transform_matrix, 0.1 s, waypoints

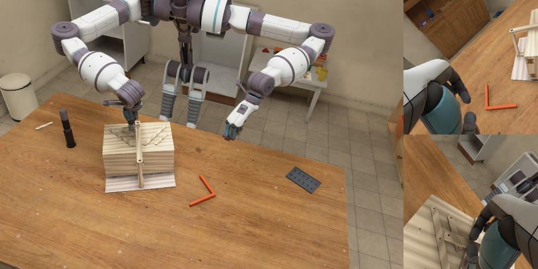R 616 -12 222, 11 9 -99, -91 -40 -13, 1, tips 24 42 133, 27 72 135, 9 56 78. L 564 432 272, -1 0 -100, -94 34 0, 8, tips 24 -38 133, 26 -79 136, 9 -54 93. Base. Camera 1588 532 1150, -74 -17 -65, -29 95 8
right matrix: 0.408 -0.907 0.105 0.616 -0.912 -0.400 0.094 -0.012 -0.044 -0.134 -0.990 0.222; gripper: 0.001; thumb: 0.024 0.042 0.133; index: 0.027 0.072 0.135; middle: 0.009 0.056 0.078
left matrix: -0.337 -0.941 -0.005 0.564 -0.941 0.337 -0.003 0.432 0.005 0.004 -1.000 0.272; gripper: 0.008; thumb: 0.024 -0.038 0.133; index: 0.026 -0.079 0.136; middle: 0.009 -0.054 0.093
base: 0.000 0.000 0.000

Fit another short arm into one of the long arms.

right matrix: 0.703 -0.706 0.091 0.585 -0.711 -0.701 0.059 0.020 0.022 -0.106 -0.994 0.212; gripper: 0.000; thumb: 0.025 0.047 0.131; index: 0.028 0.066 0.133; middle: 0.009 0.056 0.079
left matrix: -0.337 -0.941 -0.004 0.563 -0.941 0.337 -0.004 0.432 0.005 0.003 -1.000 0.273; index: 0.026 -0.078 0.136
